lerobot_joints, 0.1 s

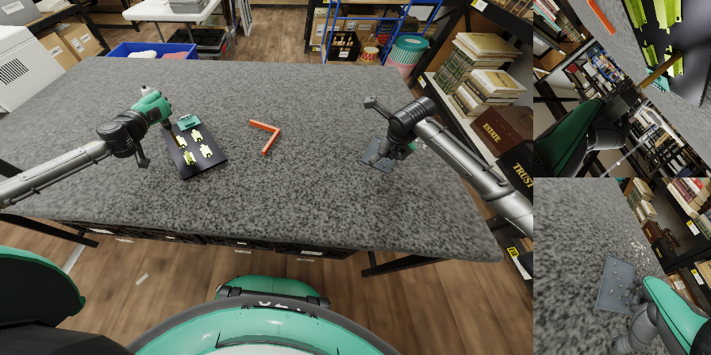R joints 45 45 -42 95 29 -93 80, 547 -301 41, -11 14 -98, 63 -75 -17, 39, tips 15 10 116, 15 84 117, 6 43 74, -10 40 66, -21 39 59. L joints 19 71 -29 109 -22 -31 0, 604 418 175, 75 65 -8, -64 75 15, 0, tips 35 -64 103, 20 -39 66, 6 -38 66, -9 -34 63, -21 -32 60. Torso joints 230. Base. Camera 136 8 508, 55 7 -83, 10 -99 -2
{"right_j1.pos": 45.4, "right_j2.pos": 45.1, "right_j3.pos": -41.9, "right_j4.pos": 95.3, "right_j5.pos": 29.4, "right_j6.pos": -92.7, "right_j7.pos": 80.1, "right_grip.pos": 41, "right_thumb_x.pos": 14.6, "right_thumb_y.pos": 9.7, "right_thumb_z.pos": 115.6, "right_index_x.pos": 15.1, "right_index_y.pos": 83.9, "right_index_z.pos": 116.6, "right_middle_x.pos": 6.0, "right_middle_y.pos": 43.5, "right_middle_z.pos": 74.2, "right_ring_x.pos": -9.8, "right_ring_y.pos": 40.3, "right_ring_z.pos": 65.8, "right_little_x.pos": -21.5, "right_little_y.pos": 39.2, "right_little_z.pos": 59.4, "left_j1.pos": 18.9, "left_j2.pos": 71.3, "left_j3.pos": -28.7, "left_j4.pos": 109.2, "left_j5.pos": -22.0, "left_j6.pos": -31.3, "left_j7.pos": -0.4, "left_grip.pos": 0, "left_thumb_x.pos": 34.5, "left_thumb_y.pos": -64.1, "left_thumb_z.pos": 102.8, "left_index_x.pos": 20.2, "left_index_y.pos": -39.2, "left_index_z.pos": 66.2, "left_middle_x.pos": 5.7, "left_middle_y.pos": -37.9, "left_middle_z.pos": 66.3, "left_ring_x.pos": -9.4, "left_ring_y.pos": -33.5, "left_ring_z.pos": 62.7, "left_little_x.pos": -21.3, "left_little_y.pos": -31.6, "left_little_z.pos": 60.4, "t1.pos": 229.6, "forward.pos": 0.0, "left.pos": 0.0, "turn_left.pos": 0.0}

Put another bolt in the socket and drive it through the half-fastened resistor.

{"right_j1.pos": 45.6, "right_j2.pos": 45.0, "right_j3.pos": -41.9, "right_j4.pos": 95.1, "right_j5.pos": 29.4, "right_j6.pos": -92.8, "right_j7.pos": 80.1, "right_grip.pos": 41, "right_thumb_x.pos": 14.5, "right_thumb_y.pos": 10.4, "right_thumb_z.pos": 114.9, "right_index_x.pos": 14.9, "right_index_y.pos": 84.1, "right_index_z.pos": 116.8, "right_middle_x.pos": 5.8, "right_middle_y.pos": 43.5, "right_middle_z.pos": 74.1, "right_ring_x.pos": -9.8, "right_ring_y.pos": 40.2, "right_ring_z.pos": 65.9, "right_little_x.pos": -21.4, "right_little_y.pos": 39.3, "right_little_z.pos": 59.4, "left_j1.pos": 18.3, "left_j2.pos": 70.4, "left_j3.pos": -28.6, "left_j4.pos": 108.5, "left_j5.pos": -24.0, "left_j6.pos": -31.2, "left_j7.pos": 0.1, "left_grip.pos": 0, "left_thumb_x.pos": 34.0, "left_thumb_y.pos": -65.3, "left_thumb_z.pos": 102.0, "left_index_x.pos": 20.9, "left_index_y.pos": -47.1, "left_index_z.pos": 57.2, "left_middle_x.pos": 6.1, "left_middle_y.pos": -44.9, "left_middle_z.pos": 58.4, "left_ring_x.pos": -10.1, "left_ring_y.pos": -40.6, "left_ring_z.pos": 52.7, "left_little_x.pos": -21.6, "left_little_y.pos": -39.5, "left_little_z.pos": 48.5, "t1.pos": 229.3, "forward.pos": 0.0, "left.pos": 0.1, "turn_left.pos": 0.0}
